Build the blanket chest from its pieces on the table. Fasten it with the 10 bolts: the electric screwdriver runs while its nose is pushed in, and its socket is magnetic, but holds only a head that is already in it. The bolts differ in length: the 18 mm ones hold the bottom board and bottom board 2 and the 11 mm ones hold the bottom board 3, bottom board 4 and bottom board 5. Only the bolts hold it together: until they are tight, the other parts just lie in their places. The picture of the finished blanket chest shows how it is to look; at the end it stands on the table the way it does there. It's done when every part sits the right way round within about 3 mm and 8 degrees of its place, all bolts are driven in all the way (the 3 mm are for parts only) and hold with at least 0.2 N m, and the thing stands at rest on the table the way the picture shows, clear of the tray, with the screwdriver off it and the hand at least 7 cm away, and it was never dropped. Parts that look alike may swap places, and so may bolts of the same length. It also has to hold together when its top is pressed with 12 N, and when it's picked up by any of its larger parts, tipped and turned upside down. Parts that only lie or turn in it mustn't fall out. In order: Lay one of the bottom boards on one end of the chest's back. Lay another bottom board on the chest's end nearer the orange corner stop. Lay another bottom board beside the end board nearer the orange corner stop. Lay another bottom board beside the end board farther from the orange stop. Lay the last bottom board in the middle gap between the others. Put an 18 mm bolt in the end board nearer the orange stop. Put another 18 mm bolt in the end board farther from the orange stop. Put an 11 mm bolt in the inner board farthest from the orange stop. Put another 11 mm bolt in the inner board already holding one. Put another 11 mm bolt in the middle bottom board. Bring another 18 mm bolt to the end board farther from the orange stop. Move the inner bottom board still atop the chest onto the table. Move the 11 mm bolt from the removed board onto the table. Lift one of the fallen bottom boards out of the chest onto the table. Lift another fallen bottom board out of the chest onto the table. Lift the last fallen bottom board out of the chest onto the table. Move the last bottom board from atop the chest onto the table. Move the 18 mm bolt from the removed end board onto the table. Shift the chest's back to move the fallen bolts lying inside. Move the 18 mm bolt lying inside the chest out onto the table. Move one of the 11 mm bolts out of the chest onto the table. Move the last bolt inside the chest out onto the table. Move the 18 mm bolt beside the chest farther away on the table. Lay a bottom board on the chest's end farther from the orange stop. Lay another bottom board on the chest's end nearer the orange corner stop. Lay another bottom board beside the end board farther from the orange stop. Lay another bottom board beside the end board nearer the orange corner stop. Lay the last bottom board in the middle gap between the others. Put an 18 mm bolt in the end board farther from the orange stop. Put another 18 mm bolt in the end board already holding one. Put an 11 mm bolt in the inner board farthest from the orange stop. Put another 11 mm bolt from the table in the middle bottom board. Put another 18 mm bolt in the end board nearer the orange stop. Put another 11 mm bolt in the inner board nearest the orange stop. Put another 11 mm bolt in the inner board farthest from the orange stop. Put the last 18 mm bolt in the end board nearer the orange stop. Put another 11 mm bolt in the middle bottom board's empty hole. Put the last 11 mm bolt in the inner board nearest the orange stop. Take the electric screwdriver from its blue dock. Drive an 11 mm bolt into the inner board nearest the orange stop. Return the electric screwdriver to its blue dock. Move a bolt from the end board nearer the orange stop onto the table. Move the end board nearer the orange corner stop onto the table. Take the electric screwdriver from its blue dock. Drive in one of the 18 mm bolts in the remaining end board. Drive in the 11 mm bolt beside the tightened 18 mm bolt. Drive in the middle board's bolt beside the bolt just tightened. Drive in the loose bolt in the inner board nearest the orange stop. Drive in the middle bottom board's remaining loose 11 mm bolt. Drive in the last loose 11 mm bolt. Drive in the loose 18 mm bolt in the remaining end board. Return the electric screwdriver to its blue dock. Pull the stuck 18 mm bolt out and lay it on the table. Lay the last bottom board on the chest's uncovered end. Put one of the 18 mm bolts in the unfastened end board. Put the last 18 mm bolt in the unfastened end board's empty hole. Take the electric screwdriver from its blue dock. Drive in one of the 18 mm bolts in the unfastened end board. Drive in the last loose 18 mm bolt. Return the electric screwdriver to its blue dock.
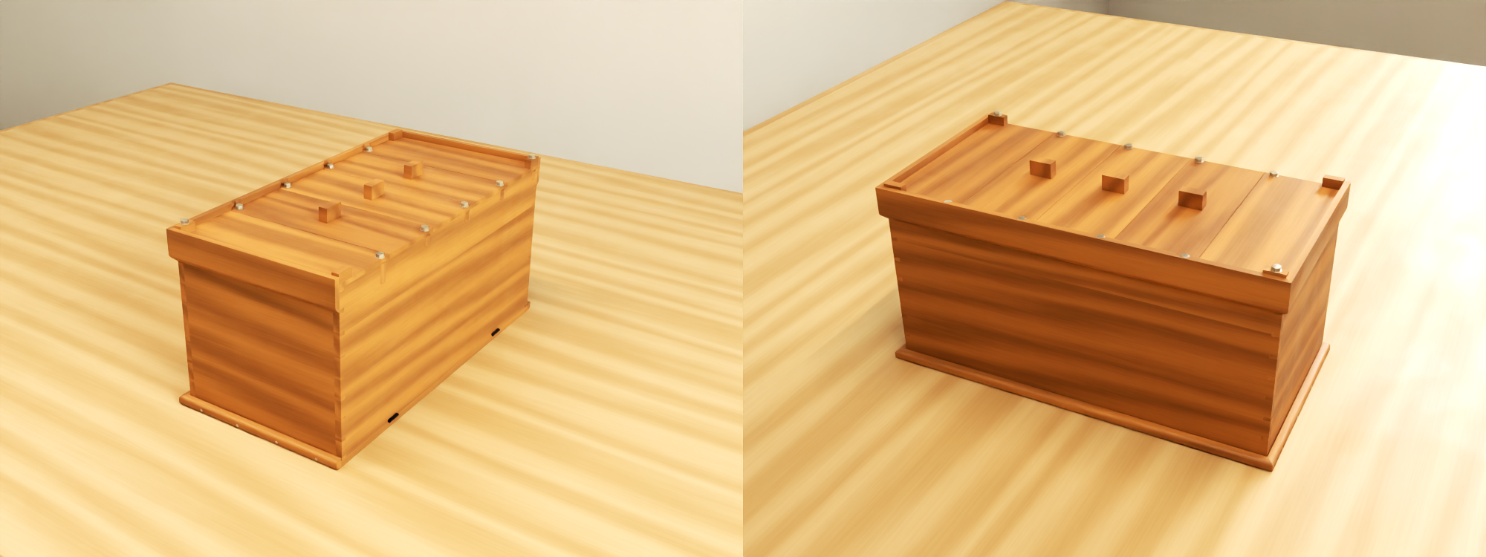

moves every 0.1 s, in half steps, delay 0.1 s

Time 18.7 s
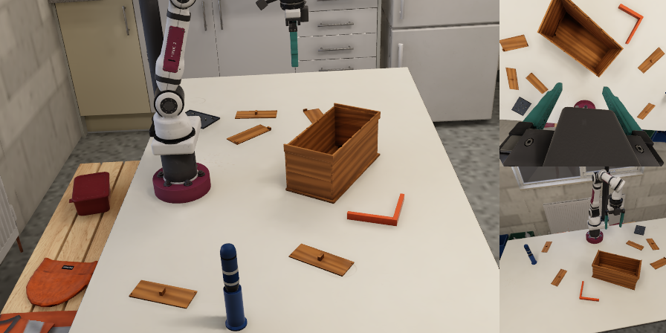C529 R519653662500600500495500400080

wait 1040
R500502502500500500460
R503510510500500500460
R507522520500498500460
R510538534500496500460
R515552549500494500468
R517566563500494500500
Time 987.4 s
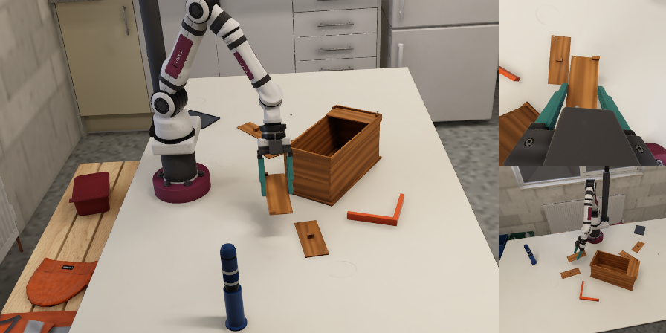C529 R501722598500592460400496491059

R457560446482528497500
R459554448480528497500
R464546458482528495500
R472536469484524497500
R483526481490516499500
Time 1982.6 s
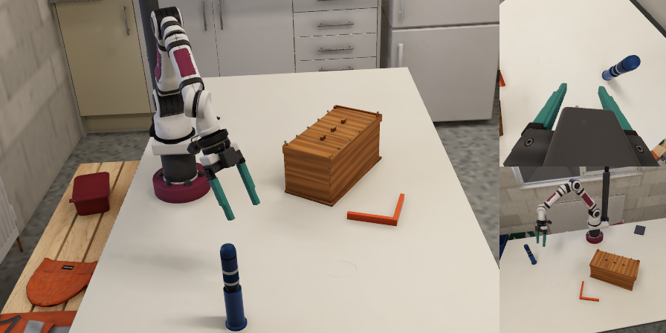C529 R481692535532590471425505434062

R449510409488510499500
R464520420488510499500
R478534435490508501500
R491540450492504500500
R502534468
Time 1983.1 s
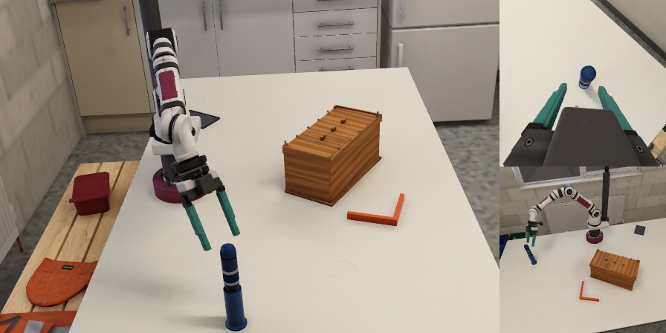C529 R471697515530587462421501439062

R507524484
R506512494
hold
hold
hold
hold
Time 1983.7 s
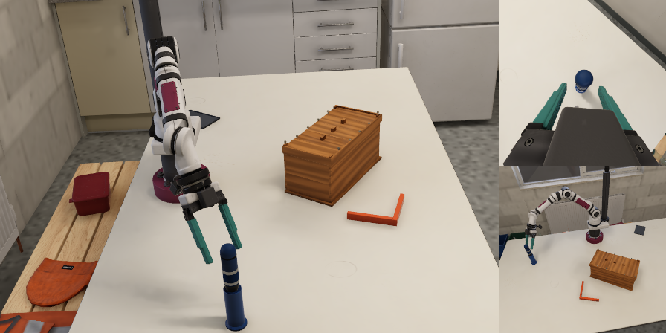C529 R472701512530587460421500439062

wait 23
R500500500500500500488
R502504498
R504508496
R508516492
R509524489
R513532485
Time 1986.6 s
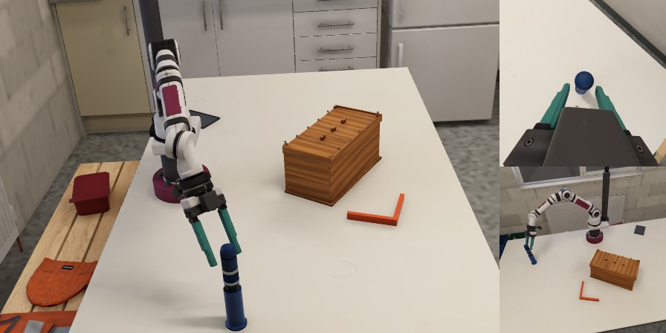C529 R473703511530587460421500439050

R515538483
R515538483
R511534485
R507526488
R505516490
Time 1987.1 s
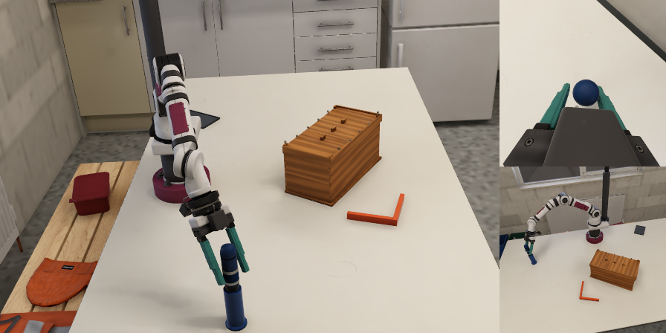C529 R477713507530587461421500439050

R502510496
R500502498
hold
R500498500500500500460
R500500500500500500460
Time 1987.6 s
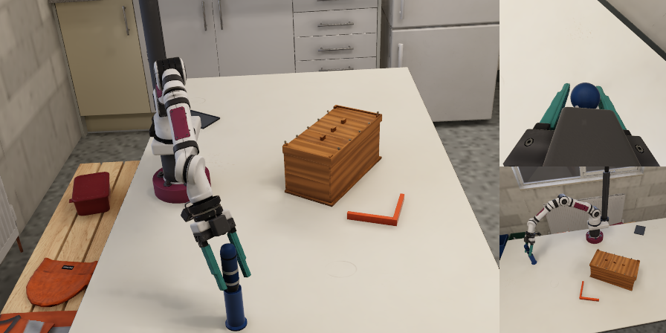C529 R477714506530587460421500439050

R500500500500500500460
R500500500500500500490
R500500500500500500490
R500500500500500500490
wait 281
R502494502
R500482502
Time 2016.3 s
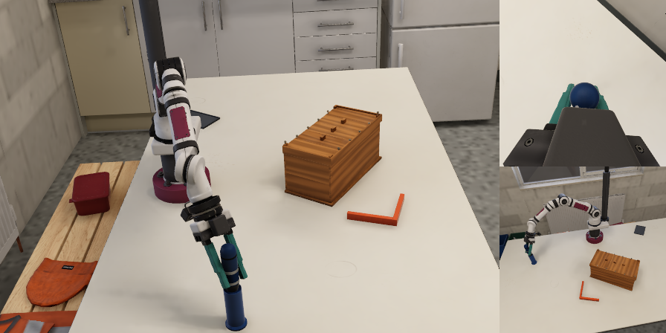C529 R477714506530587460421499439034

R500458502
R500432498
R500410498
R498394502
R499392510502502500500
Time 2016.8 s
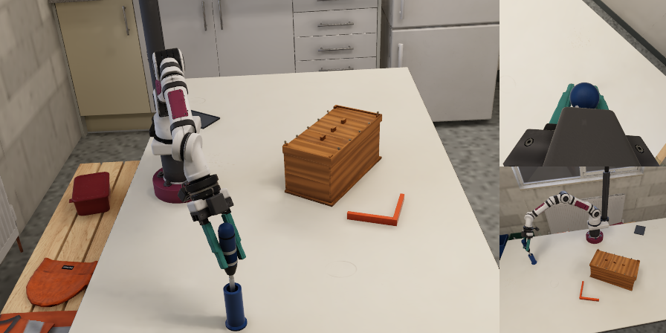C529 R477696506530587460421500439034

R501402518504504500500
R510426536508508500500
R517448559514512499500
R524468581518516499500
R527482597522520501500
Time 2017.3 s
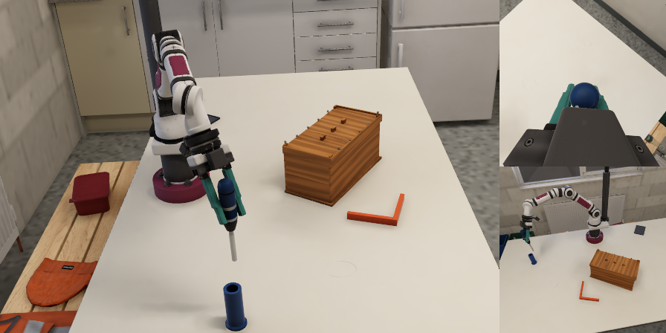C529 R480678518527590465416505447034

R530492607524522503500
R532494610522522505500
R532496610520522505500
R532496608518524507500
R530494609518526507500
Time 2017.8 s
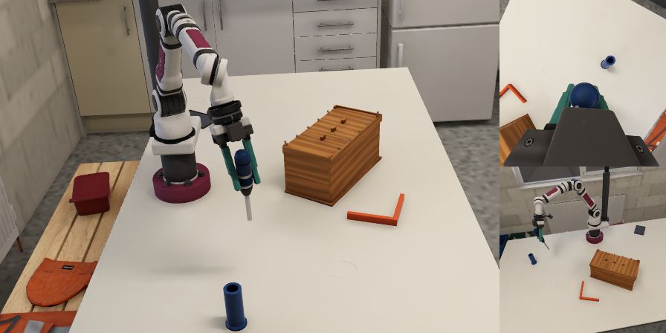C529 R487677543519595475407509464034

R528492609515526509500
R528490609513524509500
R528490609511524511500
R528490607509526512500
R528492607505528512500
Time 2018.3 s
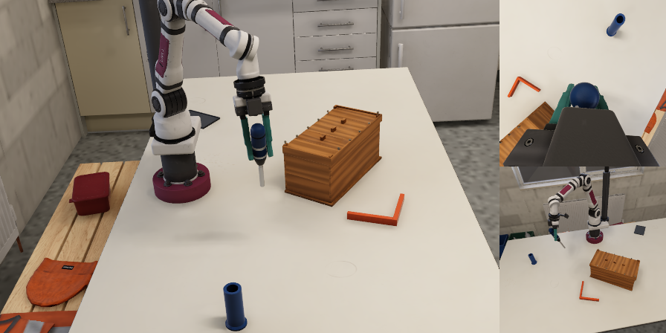C529 R494675571506598482401503487033

R530494607503526510500
R528492609501526510500
R528490609499526510500
R530490607495526510500
R530492605493526510500
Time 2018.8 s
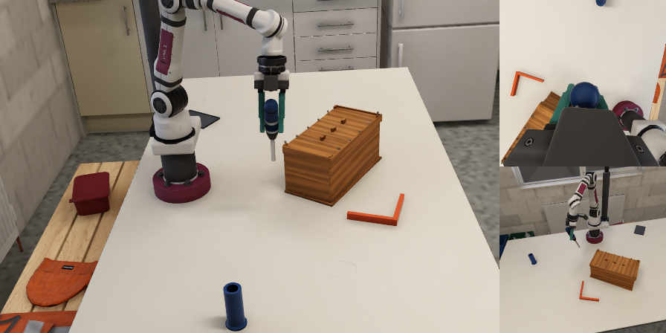C529 R503672601491597480401493513033

R526492605490526509500
R524492603488526507500
R526490601486526505500
R528490603484524505500
R528490607482524503500
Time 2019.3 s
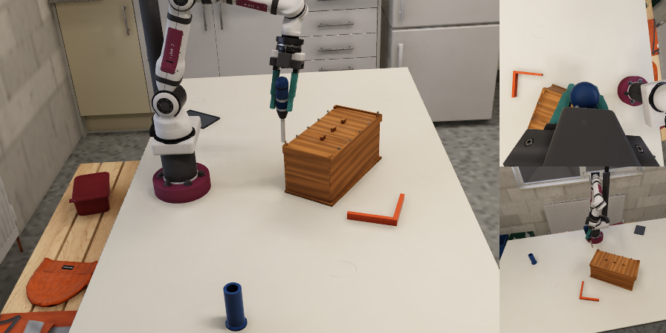C529 R509670625480594472407491535033

R528492605482522501500
R528498601482522499500
R525504585484518499500
R519510561486514499500
R514514537492508498500
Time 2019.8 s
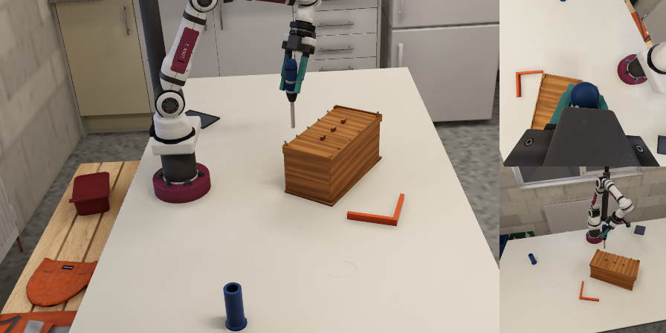C529 R515670649473588460414497552033

R509514518496504498500
R504510506
hold
R500500500
hold
